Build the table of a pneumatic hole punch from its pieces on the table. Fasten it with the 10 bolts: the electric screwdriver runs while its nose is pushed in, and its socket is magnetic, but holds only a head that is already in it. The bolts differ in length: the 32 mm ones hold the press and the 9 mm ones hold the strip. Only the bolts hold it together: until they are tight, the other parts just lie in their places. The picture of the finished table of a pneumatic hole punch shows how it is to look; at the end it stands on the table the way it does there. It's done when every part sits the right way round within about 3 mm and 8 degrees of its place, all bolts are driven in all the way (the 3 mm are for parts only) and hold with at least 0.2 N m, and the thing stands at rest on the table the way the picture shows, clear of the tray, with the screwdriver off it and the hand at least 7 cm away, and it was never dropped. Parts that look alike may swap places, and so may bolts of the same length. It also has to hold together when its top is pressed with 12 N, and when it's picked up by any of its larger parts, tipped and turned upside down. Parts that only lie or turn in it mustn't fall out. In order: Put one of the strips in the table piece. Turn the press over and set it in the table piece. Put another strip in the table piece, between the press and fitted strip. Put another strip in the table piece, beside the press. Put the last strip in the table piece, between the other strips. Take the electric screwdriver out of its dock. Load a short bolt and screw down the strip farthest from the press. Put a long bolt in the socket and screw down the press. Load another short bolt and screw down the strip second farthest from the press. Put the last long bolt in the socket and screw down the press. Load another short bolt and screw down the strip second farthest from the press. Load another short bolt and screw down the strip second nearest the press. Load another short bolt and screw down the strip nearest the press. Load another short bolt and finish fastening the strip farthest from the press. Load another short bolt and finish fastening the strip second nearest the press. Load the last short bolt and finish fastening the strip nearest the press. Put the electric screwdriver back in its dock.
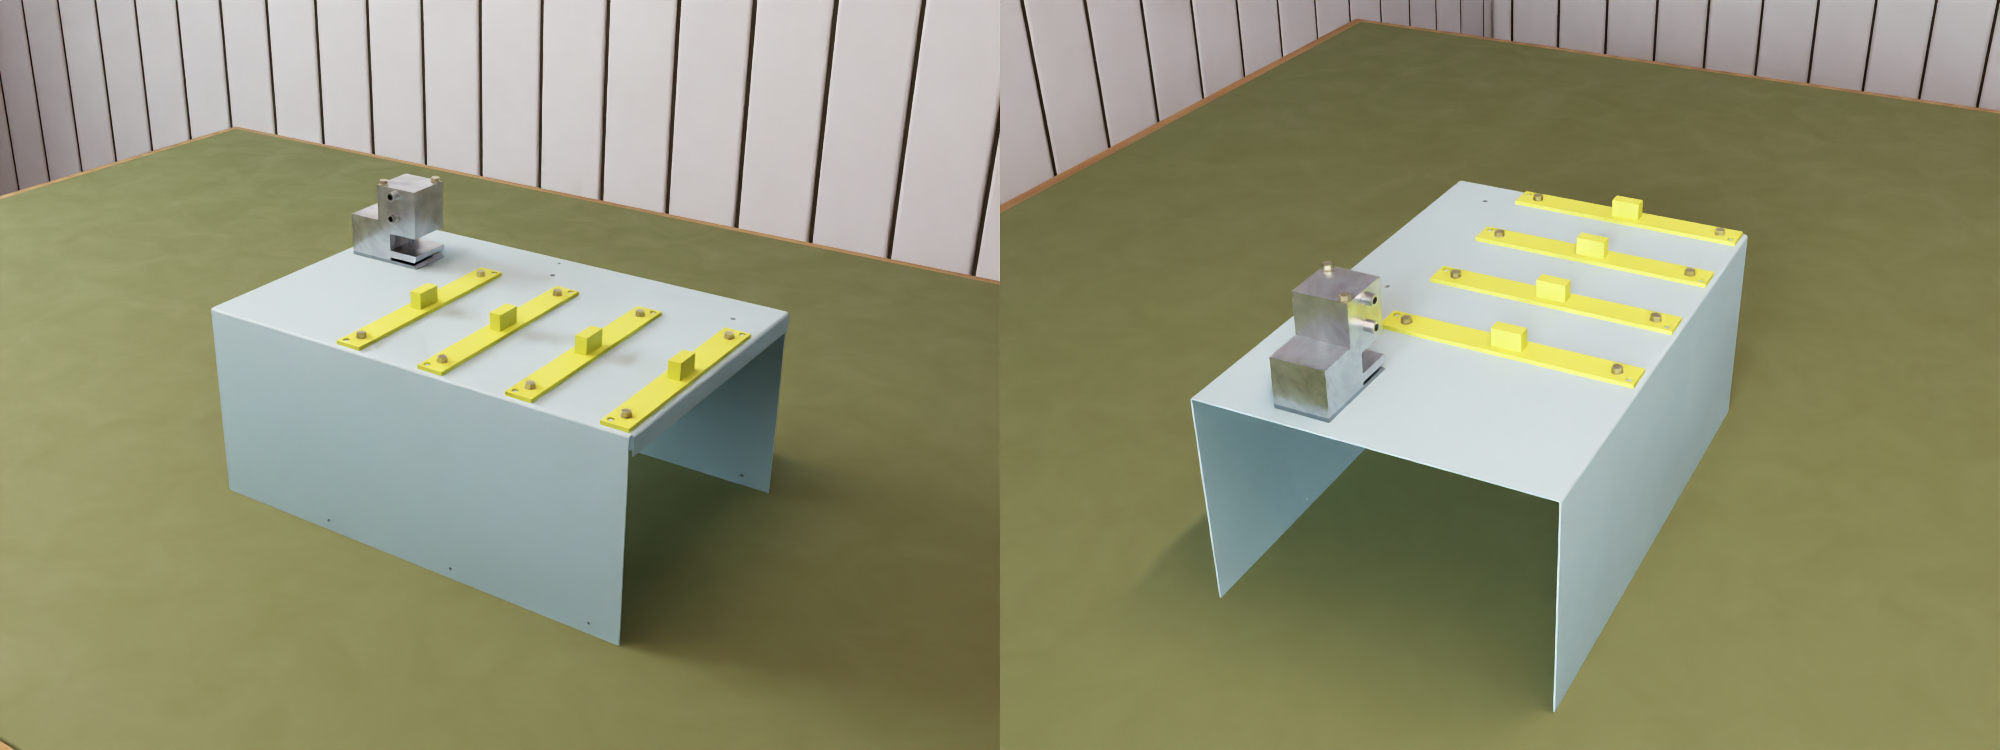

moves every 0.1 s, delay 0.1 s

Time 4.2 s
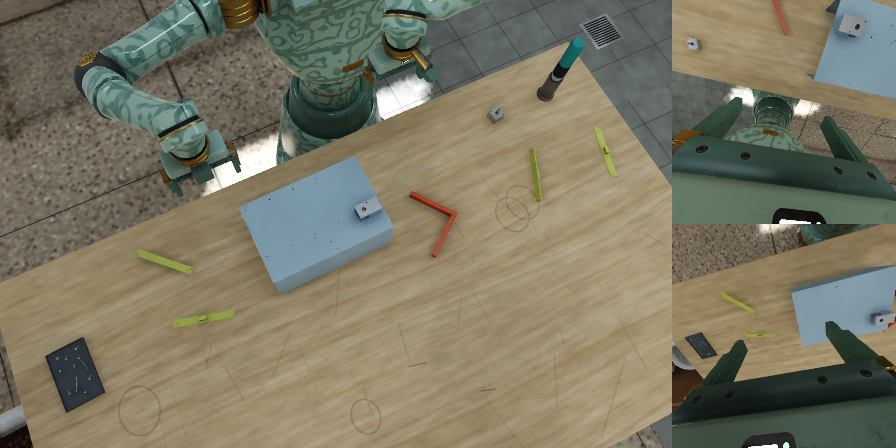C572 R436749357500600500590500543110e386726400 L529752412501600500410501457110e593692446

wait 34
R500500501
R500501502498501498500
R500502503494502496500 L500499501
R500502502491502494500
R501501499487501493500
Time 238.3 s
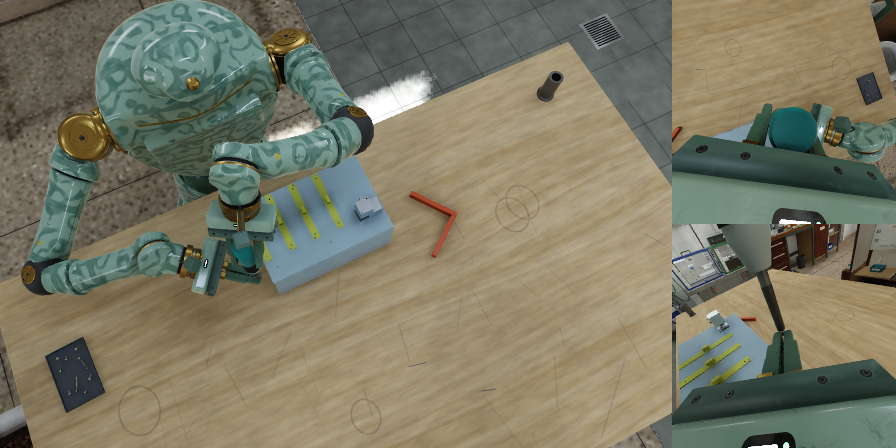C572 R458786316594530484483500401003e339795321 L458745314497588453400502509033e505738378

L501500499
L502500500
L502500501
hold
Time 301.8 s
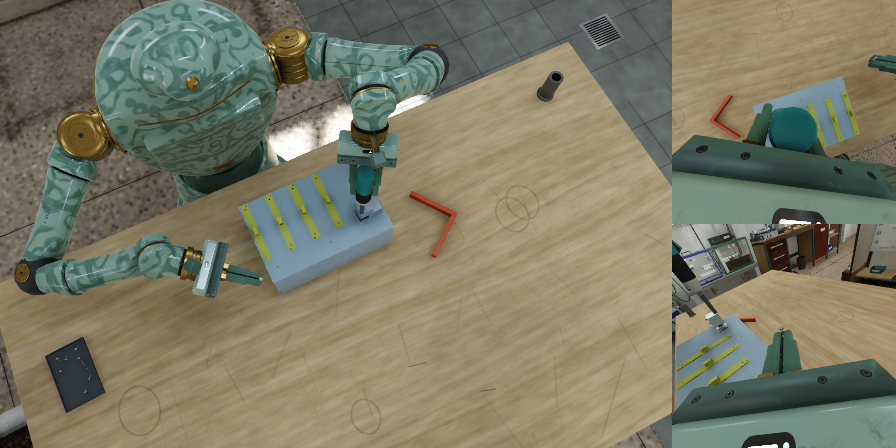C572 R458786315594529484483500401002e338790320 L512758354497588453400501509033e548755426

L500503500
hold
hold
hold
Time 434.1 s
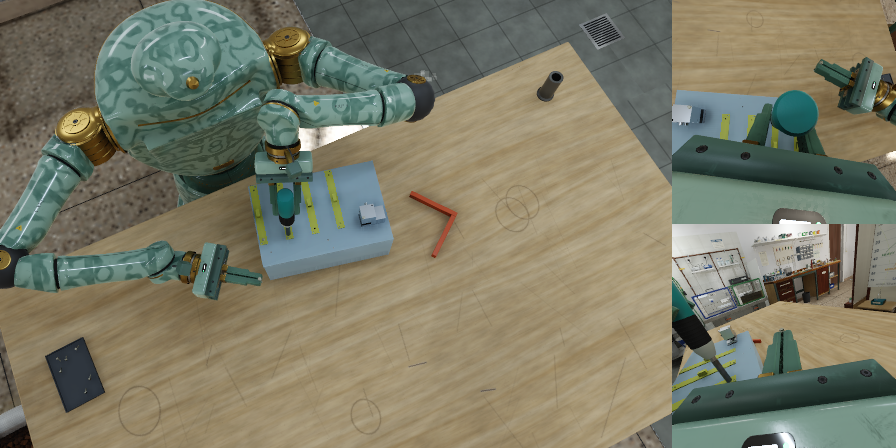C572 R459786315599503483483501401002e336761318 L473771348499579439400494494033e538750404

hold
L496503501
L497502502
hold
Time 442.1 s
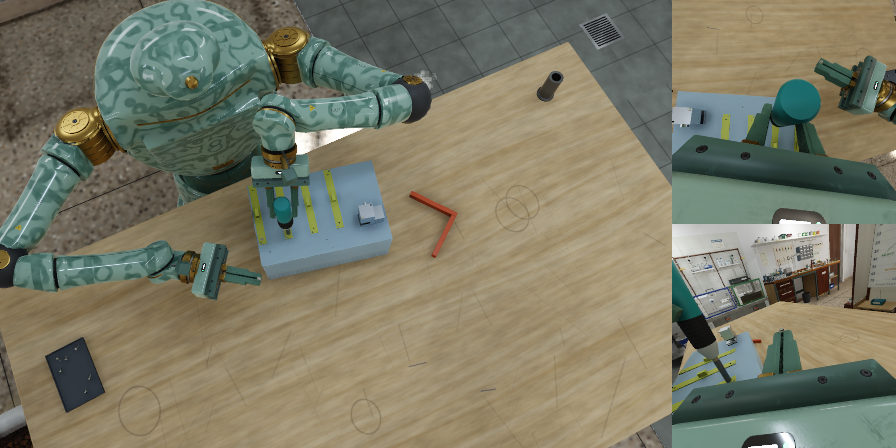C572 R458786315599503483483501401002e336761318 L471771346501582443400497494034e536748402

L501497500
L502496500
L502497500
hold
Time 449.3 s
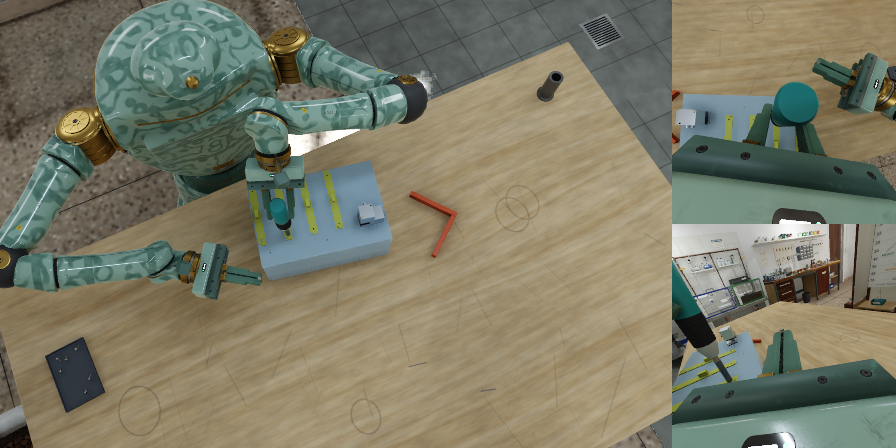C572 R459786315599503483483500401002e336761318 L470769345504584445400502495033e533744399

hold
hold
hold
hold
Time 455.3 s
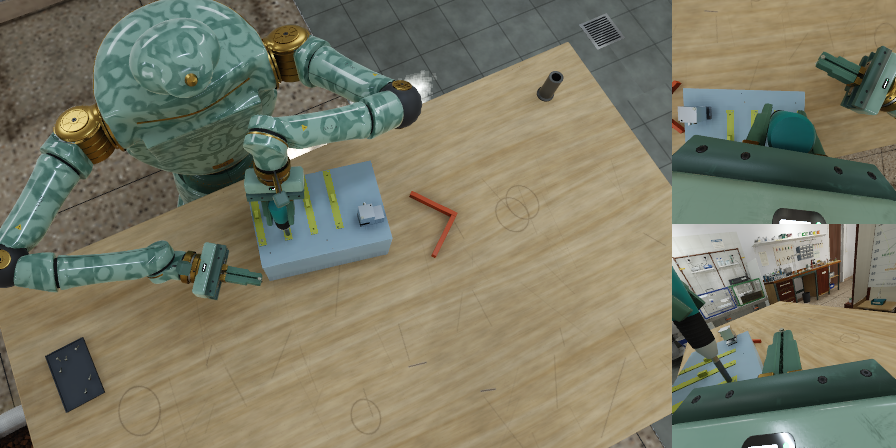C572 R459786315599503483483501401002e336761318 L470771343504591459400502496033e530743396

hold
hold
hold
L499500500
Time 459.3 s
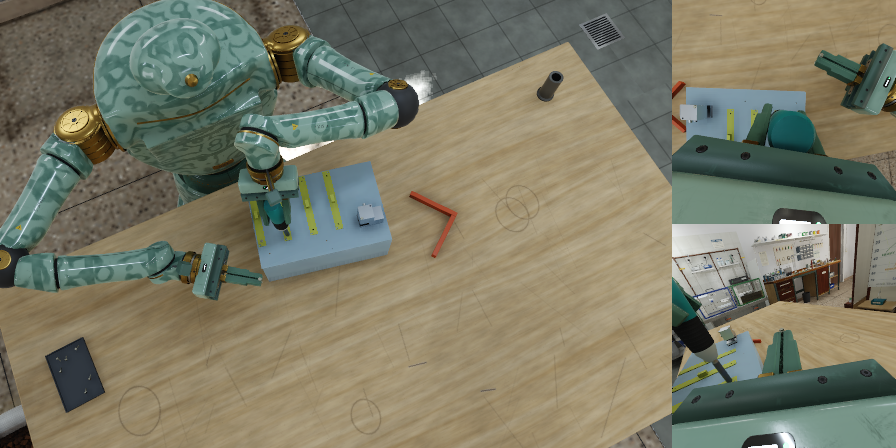C572 R459786315599503483483501401002e336761318 L468771343508590457400506494033e528740395

hold
L497502505
hold
hold
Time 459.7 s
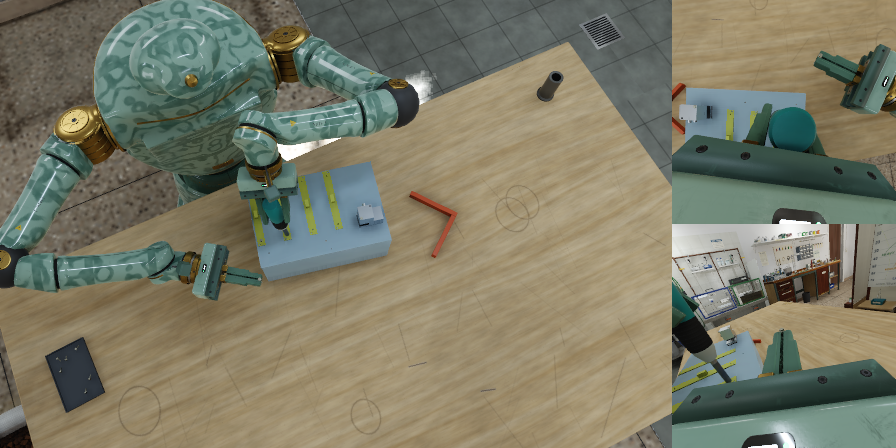C572 R459786315599503483483501401002e336761318 L468771344509589454400507494034e528740395

L496499504
L496497504
L496497504
L497497504
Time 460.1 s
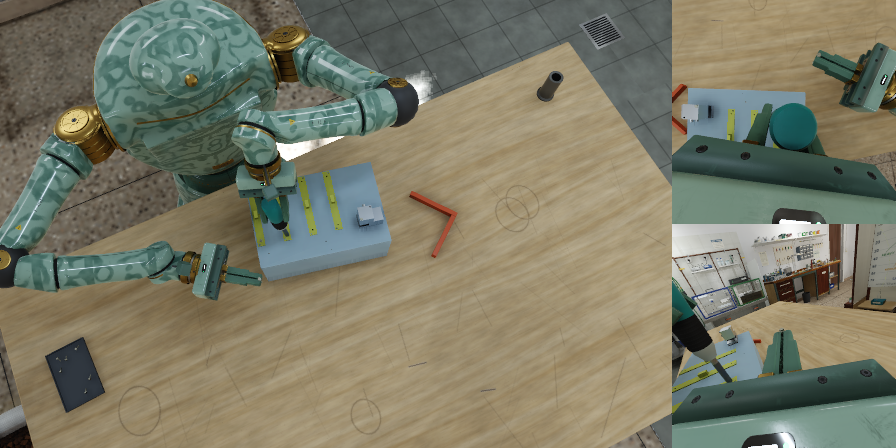C572 R459786315599503483483501401002e336761318 L467771344508589455400507495033e528739395

hold
L498497503
hold
hold
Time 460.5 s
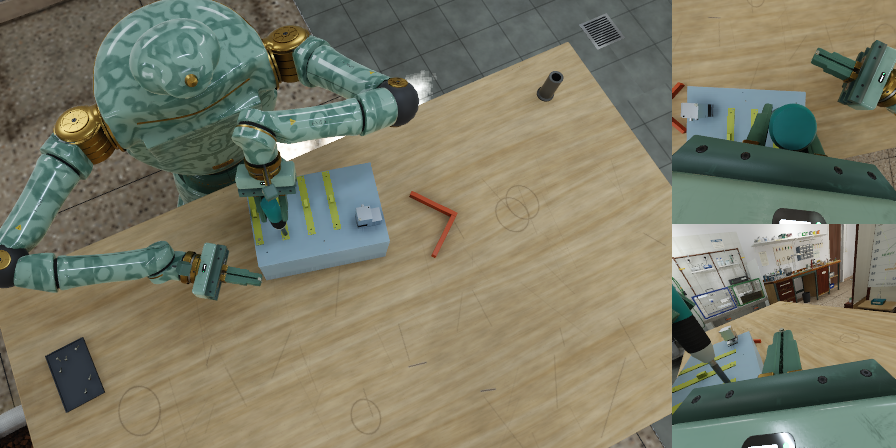C572 R459786315599503483483501401002e336761318 L467771345507589456400506496033e528739395

hold
hold
hold
hold
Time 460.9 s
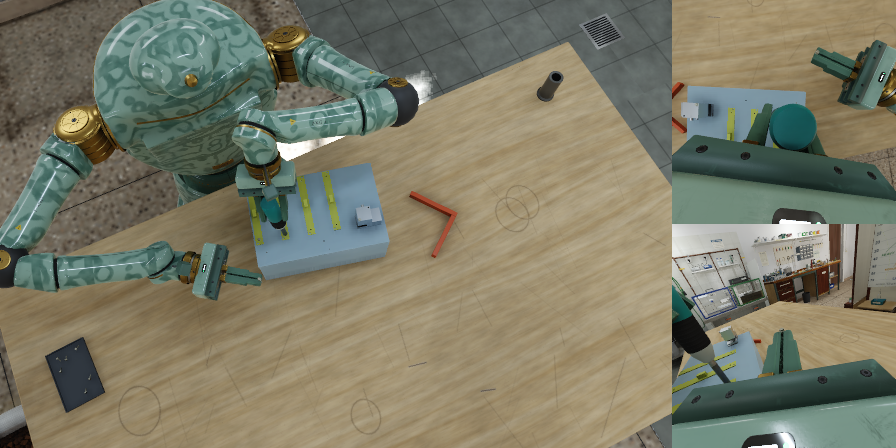C572 R459786315599503483483501401002e336761318 L467770345507589456400506496033e528739395

hold
hold
hold
hold
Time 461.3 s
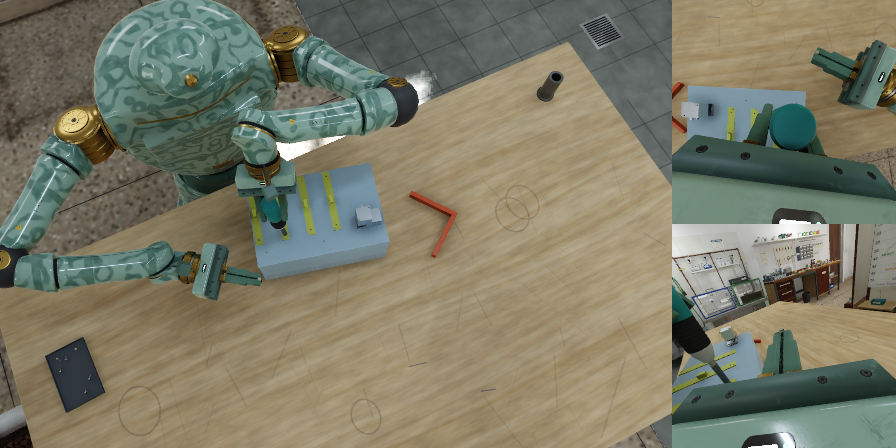C572 R459786315599503483483501401002e336761318 L467770345507589456400506496033e528739395

hold
hold
hold
L500499501
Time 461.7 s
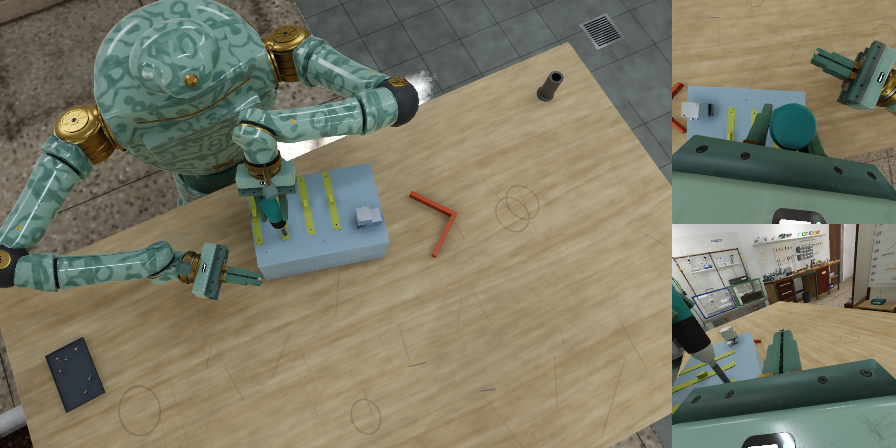C572 R459786315599503483483501401002e336761318 L467770345507589456400506496033e528739395

L500498502
hold
L500498501
hold
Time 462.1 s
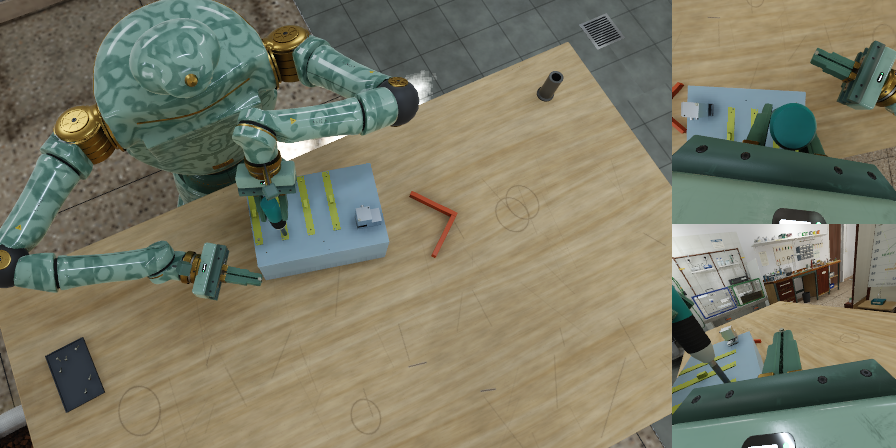C572 R459786315599503483483501401002e336761318 L467770345507589456400506496033e528739395

hold
hold
hold
hold
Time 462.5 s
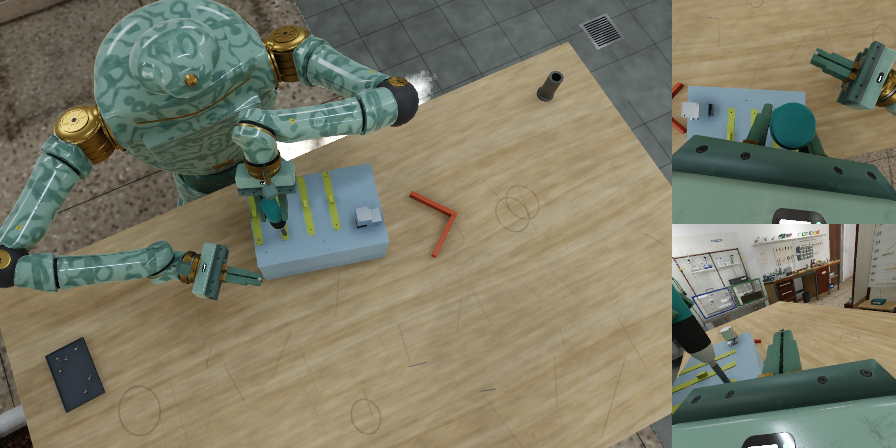C572 R459786315599503483483501401002e336761318 L467770345507589456400506496033e528739395

hold
hold
hold
L500499500499500499500
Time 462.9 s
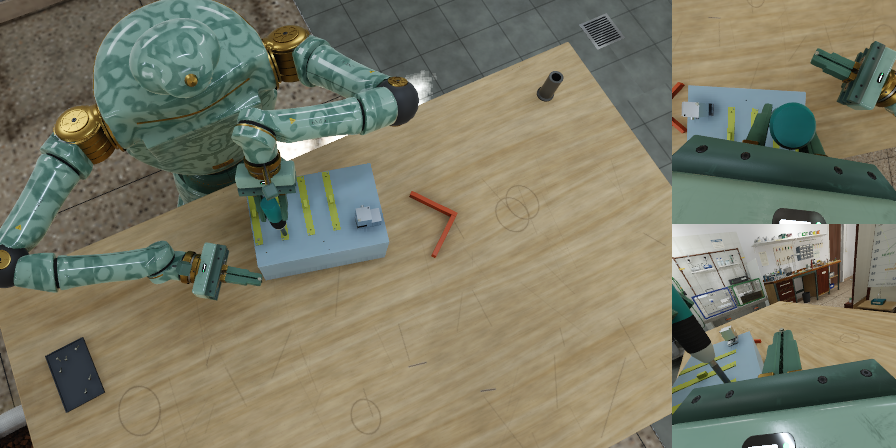C572 R458786315599503483483501401002e336761318 L467770345507589456400506496033e528739395

L500499500500500500500
L500499499
L500499499500500501500
hold
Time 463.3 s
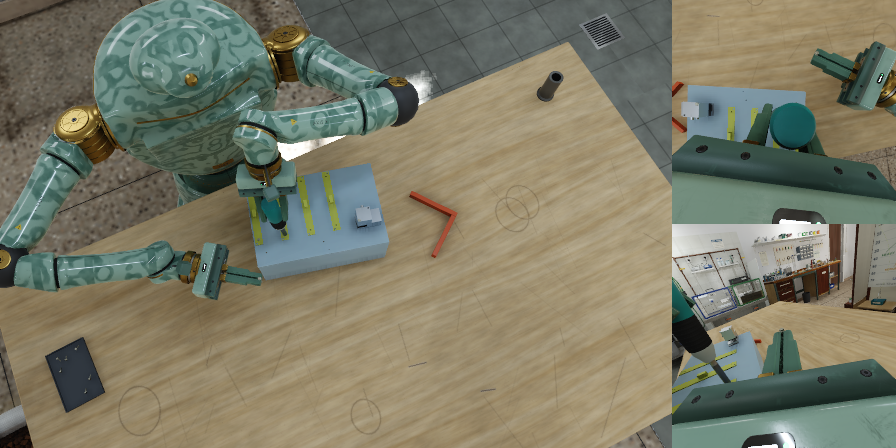C572 R459786315599503483483501401002e336761318 L467770344506590457400505496033e528740395

L500499500499500502500
hold
hold
hold
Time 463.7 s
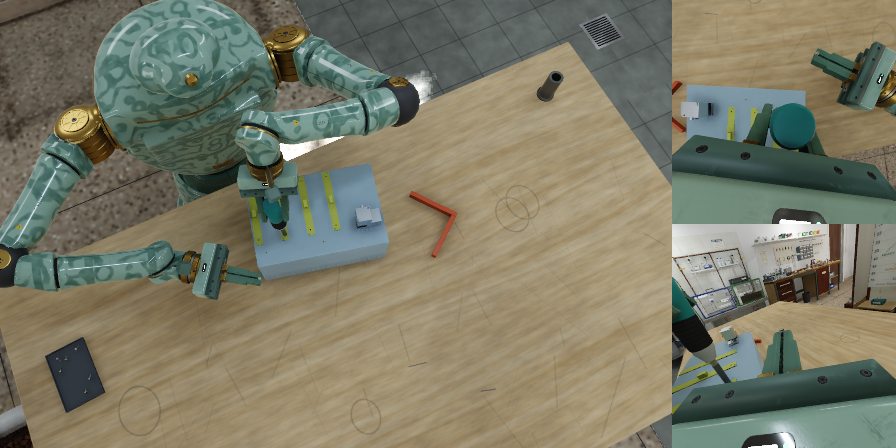C572 R459786315599503483483501401002e336761318 L467770344505590457400504496033e528740396

hold
hold
L499500500500500501500
L499500500
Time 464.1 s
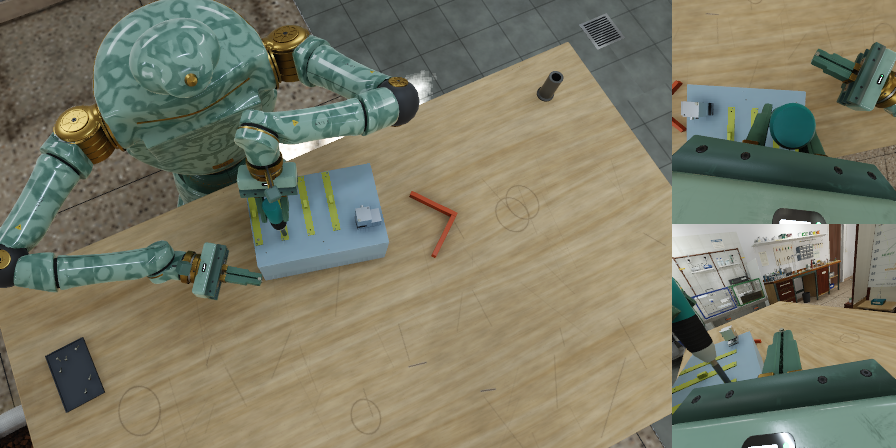C572 R458786315599503483483501401002e336761318 L467770344506590457400504496033e528740395

hold
hold
hold
hold
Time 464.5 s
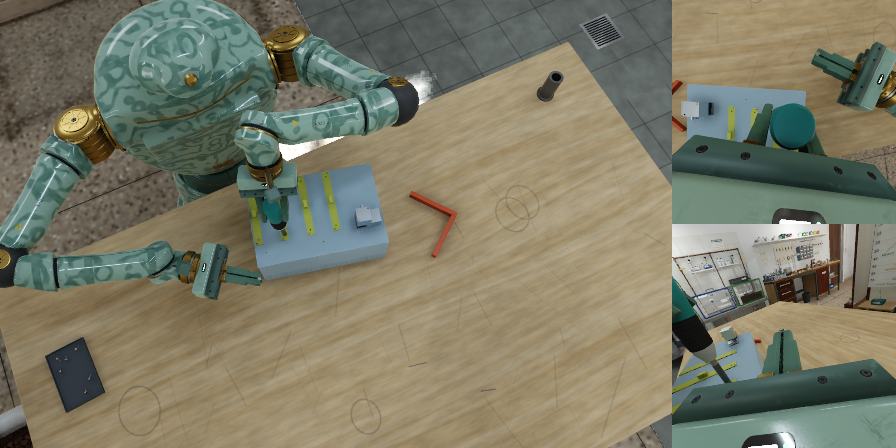C572 R459786315599503483483500401002e336761318 L467770344505590458400504496033e528740395

hold
hold
hold
hold
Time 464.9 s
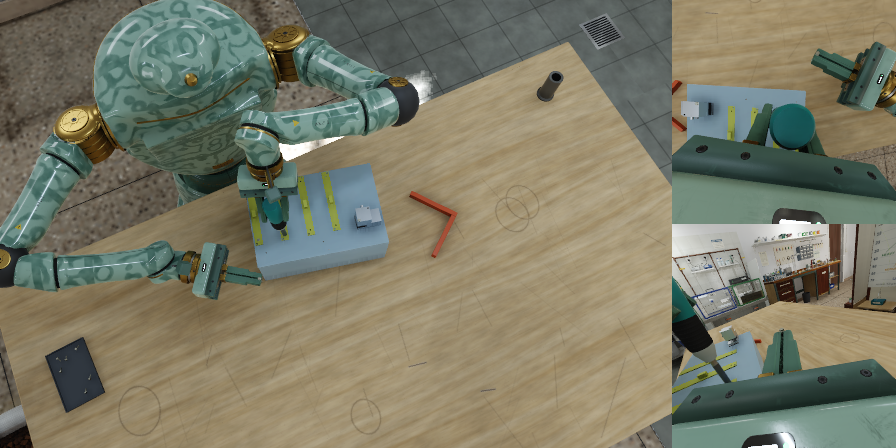C572 R459786315599503483483500401002e336761318 L467770344505591458400504496033e528740395

hold
L499501499
L499500499
hold
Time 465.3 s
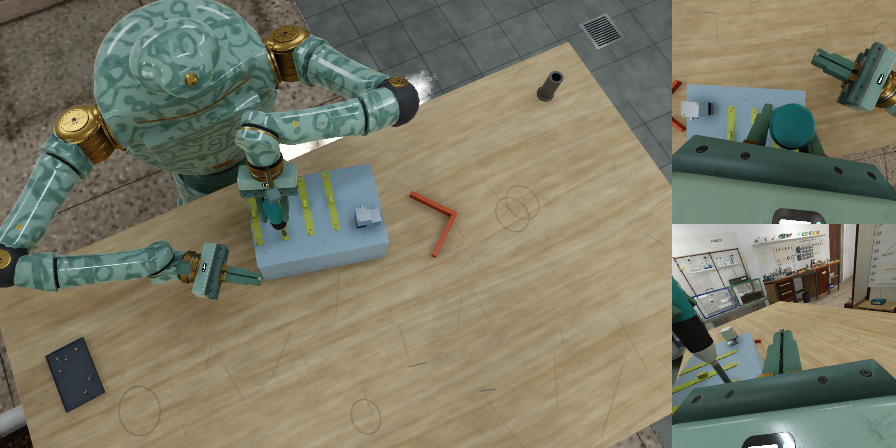C572 R459786315599503483483500401002e336761318 L467770344506591458400504495033e528740395

L499500500
hold
hold
hold
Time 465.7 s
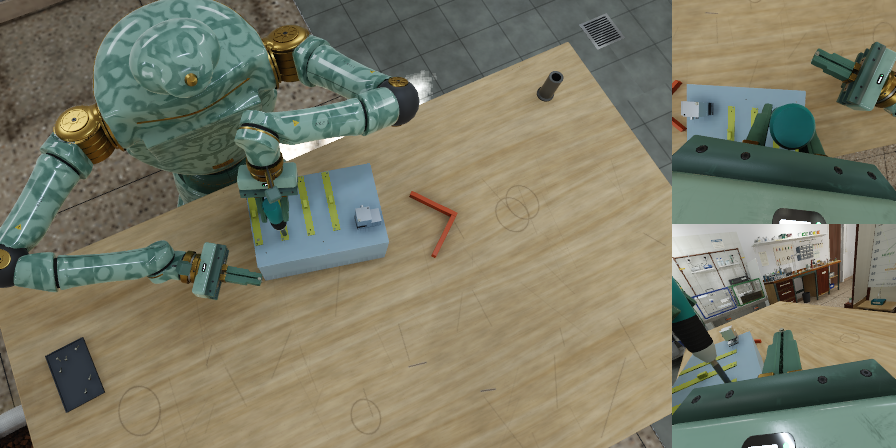C572 R459786315599503483483500401002e336761318 L467770344505591458400504496033e528740395

hold
hold
L499501499
L499500500
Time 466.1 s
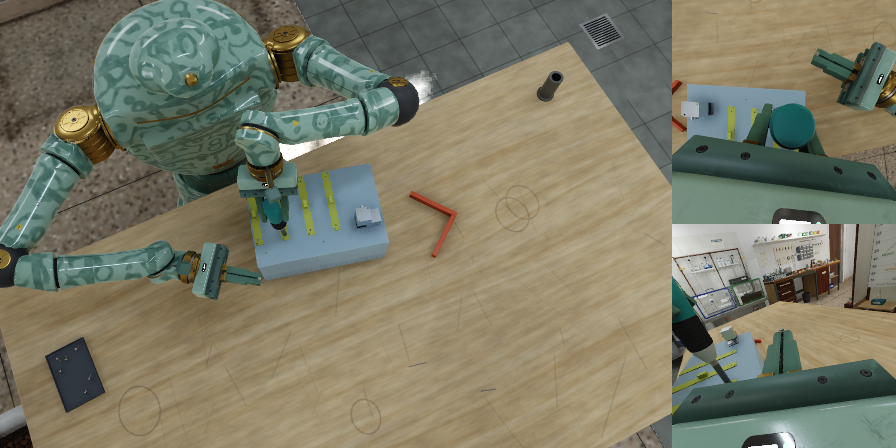C572 R459786315599503483483500401002e336761318 L467770344505591458400504496033e528740395

Le501506498
hold
hold
hold
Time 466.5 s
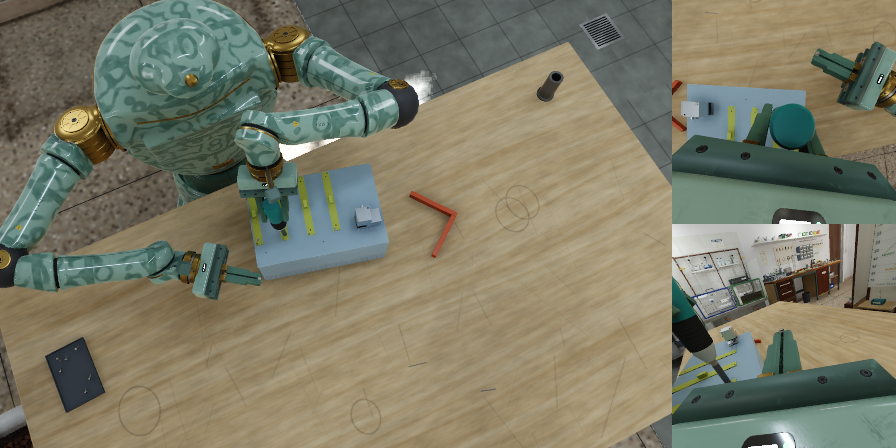C572 R459786315599503483483501401002e336761318 L467770344505591458400504496033e528741395

L499501499
L499500499
L499501500
L499500500
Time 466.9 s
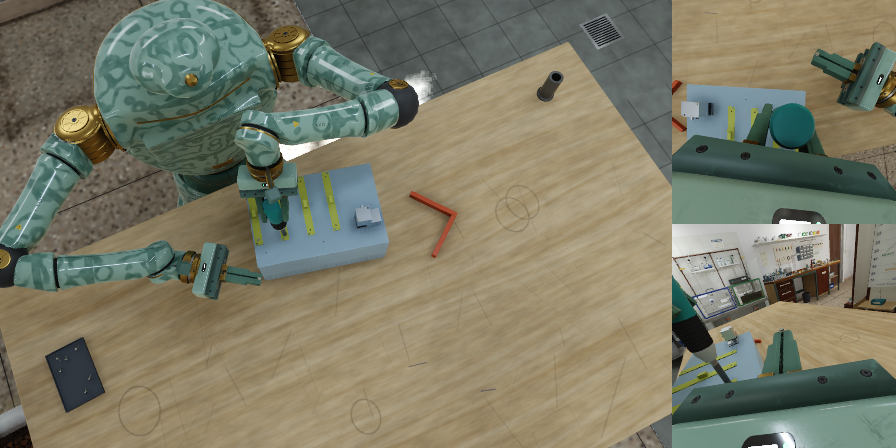C572 R459786315599503483483500401002e336761318 L467770344505591458400504496033e528741395

hold
hold
hold
hold
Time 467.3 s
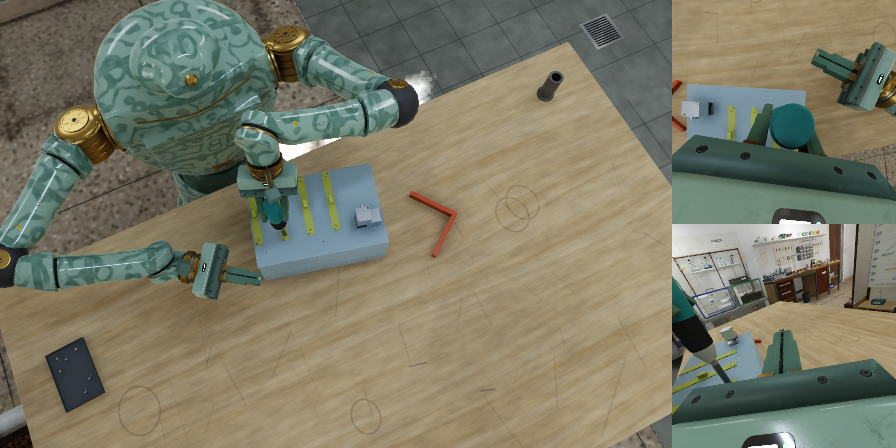C572 R458786315599503483483501401002e336761318 L467770344506591458400504495033e528741395

hold
hold
hold
hold
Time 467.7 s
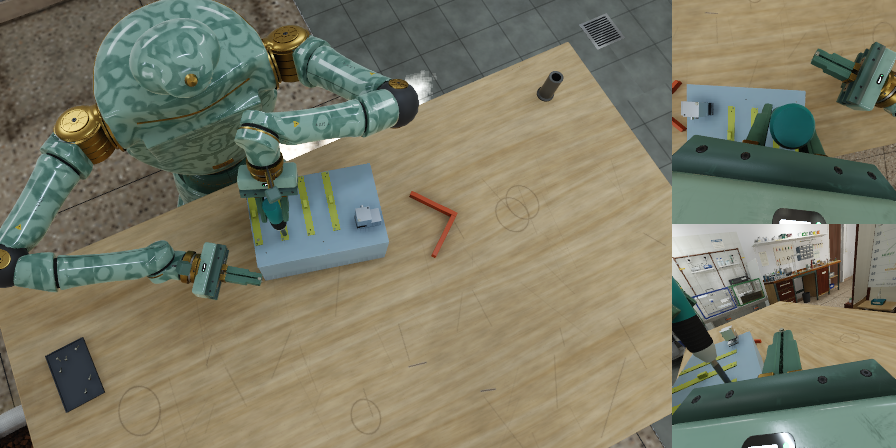C572 R459786315599503483483500401002e336761318 L467770344505591458400504496033e528741395

hold
hold
hold
hold
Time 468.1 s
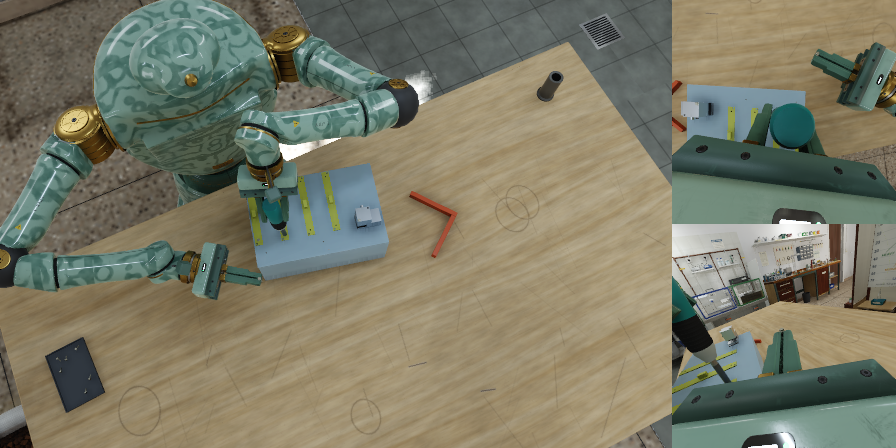C572 R459786315599503483483500401002e336761318 L467770344505590458400504496033e528741395

hold
hold
hold
hold
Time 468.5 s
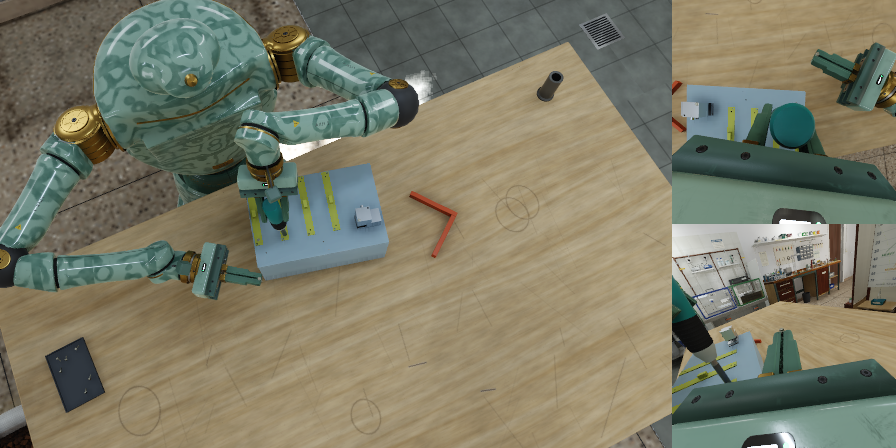C572 R459786315599503483483500401002e336761318 L467770344505590457400504496033e528741395

hold
hold
hold
hold
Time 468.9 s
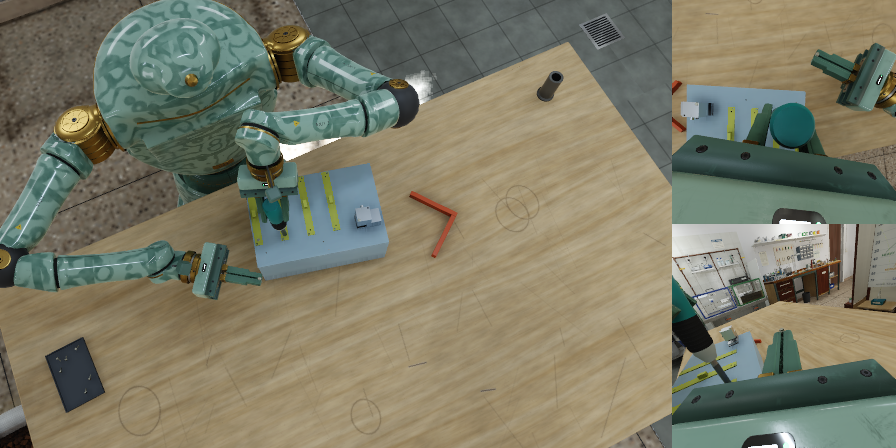C572 R459786315599503483483500401002e336761318 L467770344505590458400504496033e528741395

hold
L499502500
L499501500
hold
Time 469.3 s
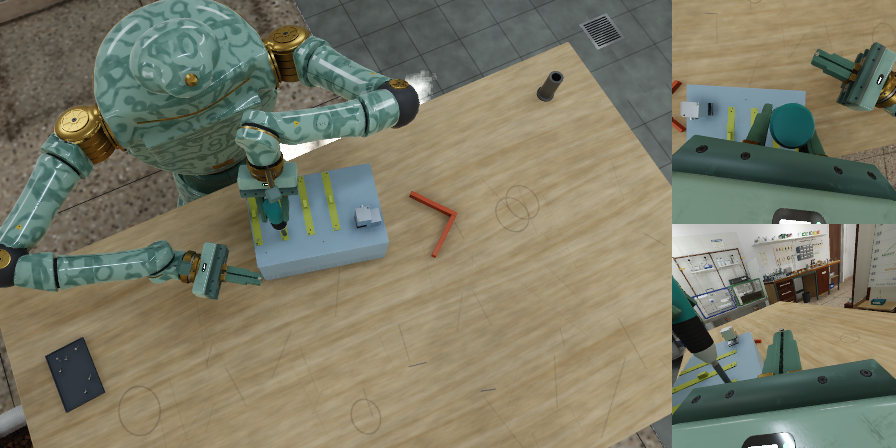C572 R459786315599503483483500401002e336761318 L467770344505590458400504496033e528741395

hold
hold
hold
hold
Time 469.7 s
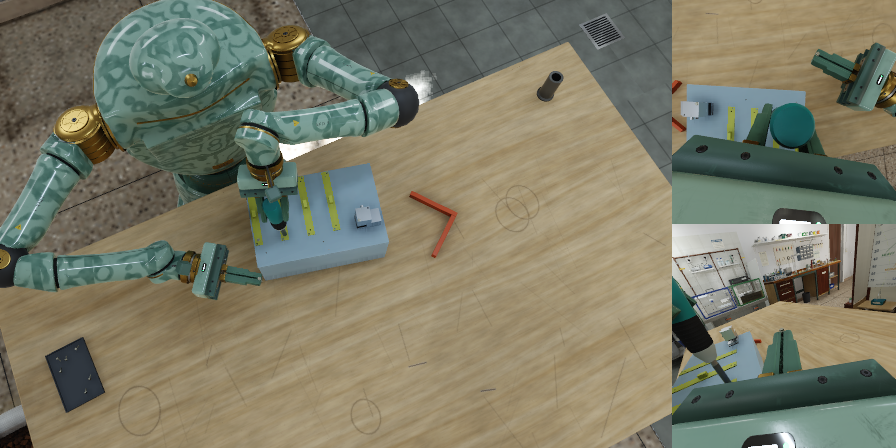C572 R458786315599503483483500401002e336761318 L467770344505590458400504496033e528741395

hold
L499501499
L499500499
hold
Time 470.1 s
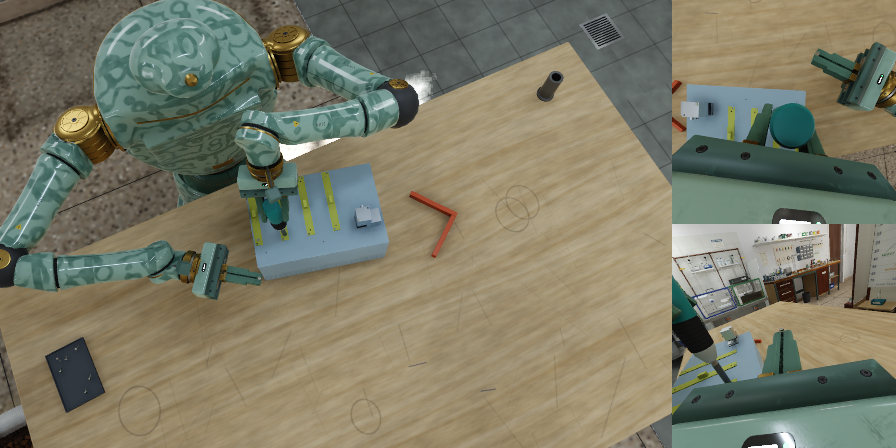C572 R459786315599503483483500401002e336761318 L467770344505591458400504496033e528741395

hold
hold
hold
L498499500
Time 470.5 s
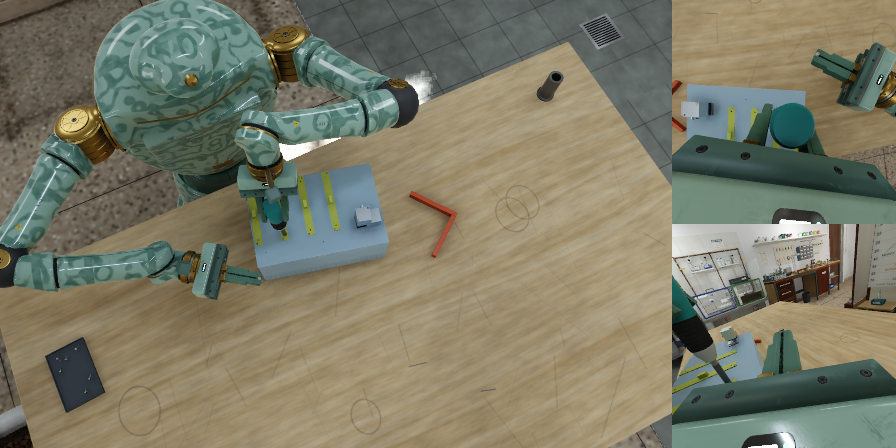C572 R459786315599503483483500401002e336761318 L467770344505590458400504496033e528741395

L498496500499500500500
L497495499
hold
L498497500
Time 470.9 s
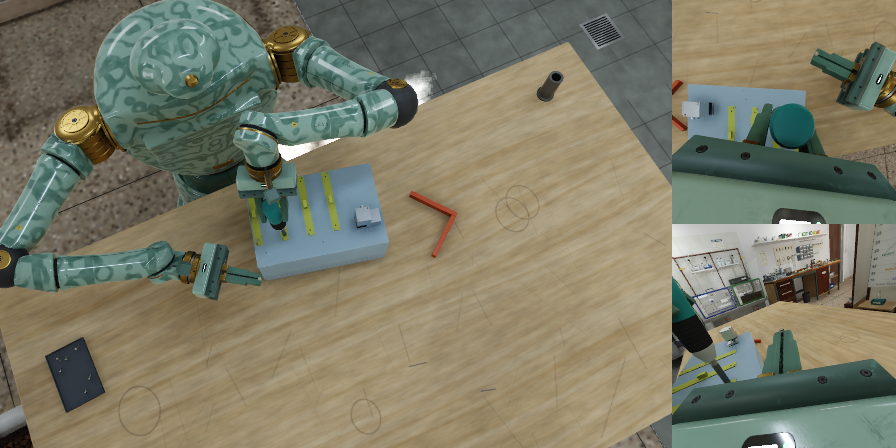C572 R459786315599503483483501401002e336761318 L467770344506591459400505496033e527740395

L499499501
L499502501
L499504500498500500500
L497505500498500499500
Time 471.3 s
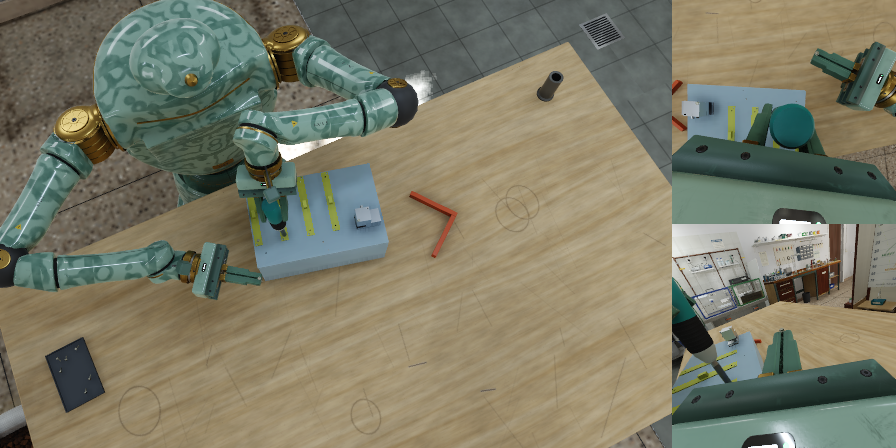C572 R459786315599503483483500401002e336761318 L467770344506590458400504496033e528740395

L497505501498501499500
L497505502497502499500
L497505503497502499500
L498505502
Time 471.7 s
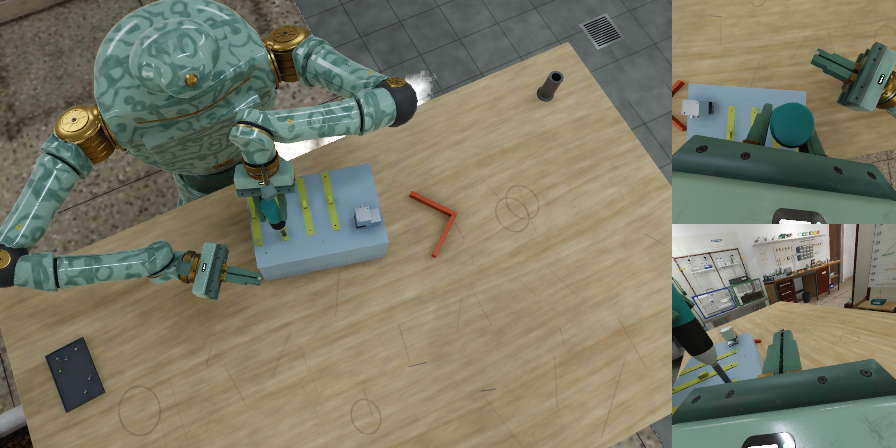C572 R459786315599503483483500401002e336761318 L466770345509588454400507494033e527739395

L498505501500502500500
hold
hold
hold
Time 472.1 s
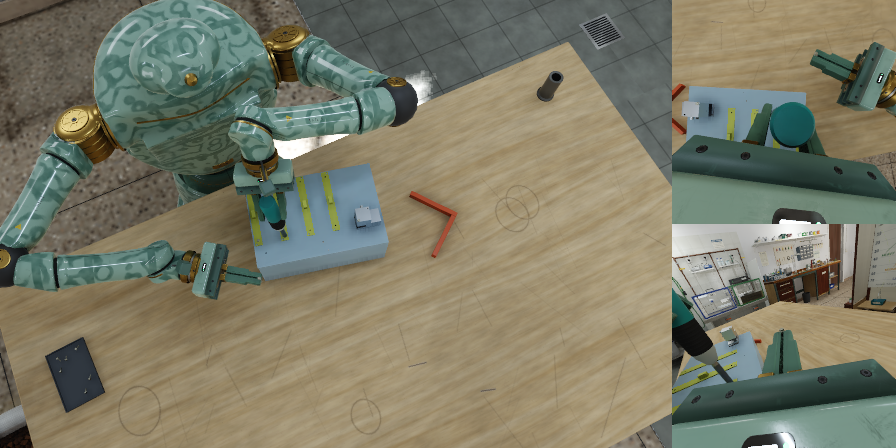C572 R459786315599503483483500401002e336761318 L466771345509588453400507495033e527739395

hold
hold
L499504500
hold
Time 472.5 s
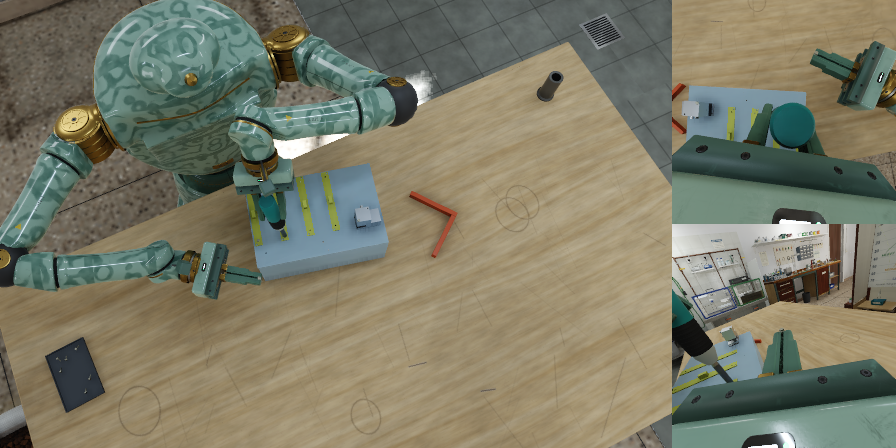C572 R459785315599503483483500401002e336761318 L466771346509588453400507495033e527739395

hold
hold
hold
hold
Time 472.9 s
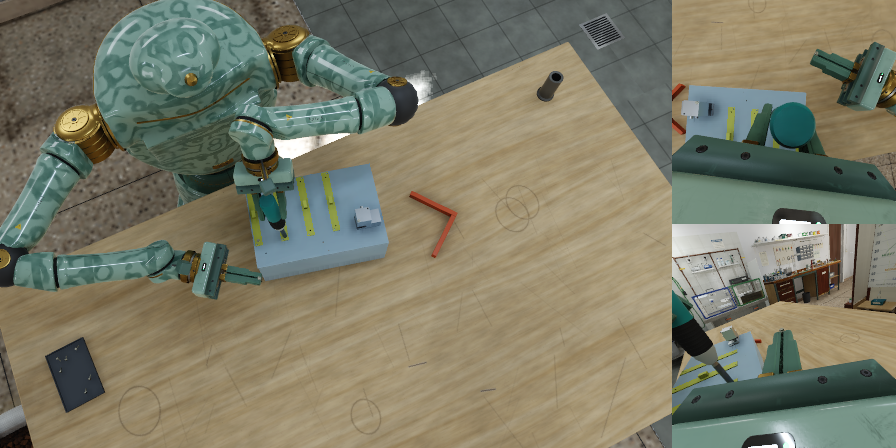C572 R459785315599503483483500401002e336761318 L466771346509587452400507494033e528739395

hold
L498504499
L498501499
L497498499
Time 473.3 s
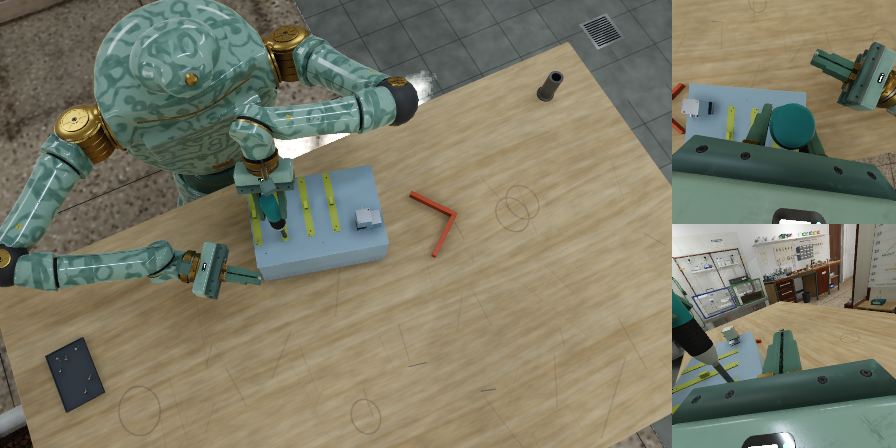C572 R459785316599503483483500401002e336761318 L466771346509587452400507494033e528739395

L497497500
L497498500
L498499500
L498498500
